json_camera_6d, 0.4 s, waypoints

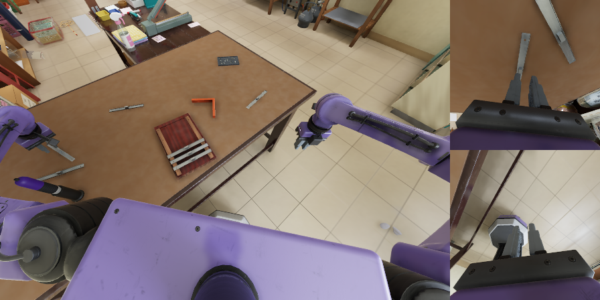R 307 -19 620, 0 48 88, 100 3 -1, 19. L -763 -12 661, -37 42 83, -46 69 -56, 20. Base. Camera 647, 0 -48 -88
{"right": {"position": [0.307, -0.019, 0.620], "rotation": [0.032, -0.879, 0.475, 0.999, 0.030, -0.012], "gripper": 0.019}, "left": {"position": [-0.763, -0.012, 0.661], "rotation": [0.806, 0.588, 0.061, -0.460, 0.688, -0.562], "gripper": 0.020}, "base": [0.000, 0.000, 0.000]}

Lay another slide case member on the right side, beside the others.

{"right": {"position": [0.307, -0.019, 0.620], "rotation": [0.032, -0.879, 0.475, 0.999, 0.030, -0.012], "gripper": 0.019}, "left": {"position": [-0.790, -0.003, 0.709], "rotation": [0.806, 0.588, 0.061, -0.460, 0.688, -0.562], "gripper": 0.014}, "base": [0.000, 0.000, 0.000]}
